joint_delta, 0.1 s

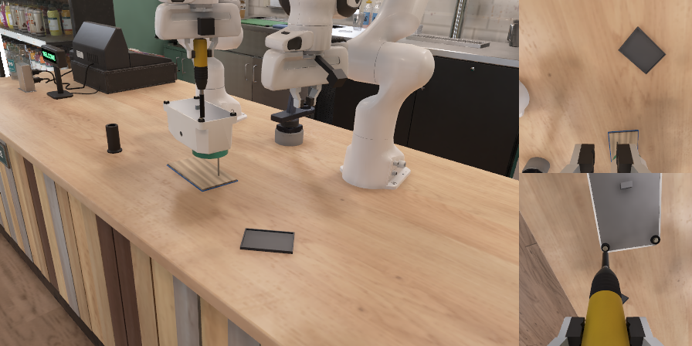R joints 29 10 22 101 -4 69 -21, 459 105 368, 0 0 -100, -96 29 0, 32. L joints -10 -36 6 157 4 59 -110, 400 383 299, 0 0 -100, 97 -22 0, 17. Camera 1115 960 547, -65 -64 -42, -71 70 2

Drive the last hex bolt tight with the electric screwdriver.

R498490500493504516497468
